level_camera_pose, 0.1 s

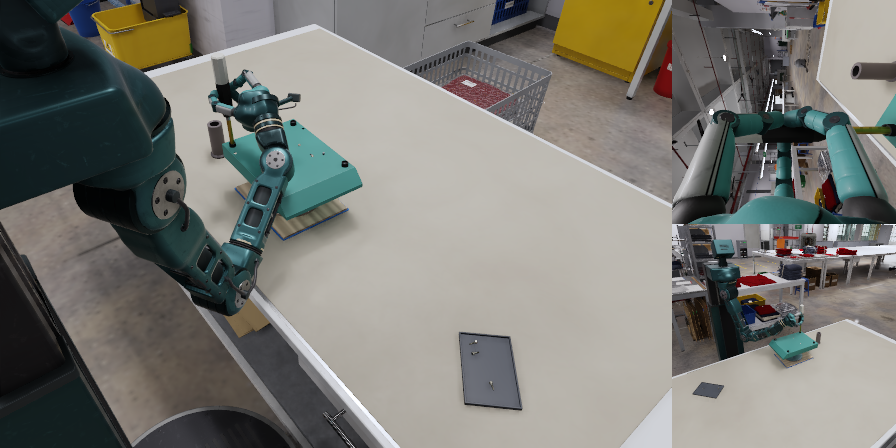R -231 544 1046, -62 2 78, -37 88 -31, 16, tips 0 -8 143, 6 4 144, -29 17 153. Base. Camera 813, 0 67 74, 100 -1 0
R442636511438502578463588469016t500500500i500500500m500500500 B500500500

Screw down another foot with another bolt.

R442637512438502578463588469001t500505497i486492489m540477475
